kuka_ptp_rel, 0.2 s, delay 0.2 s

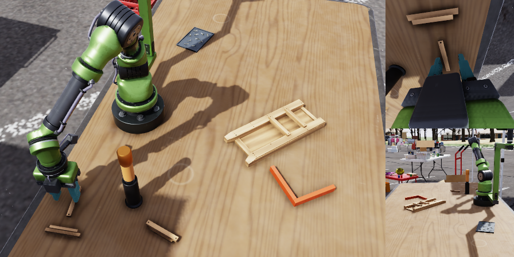R joints 63 34 -46 118 23 50 -63, -72 -360 35, 0 0 -100, -99 -15 0, 42. Camera 374 -795 888, -16 65 -74, 97 24 1

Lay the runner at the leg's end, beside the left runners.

PTP_REL {A1 -0.13, A2 -0.04, A3 0.00, A4 0.07, A5 0.00, A6 -0.05, A7 0.13}
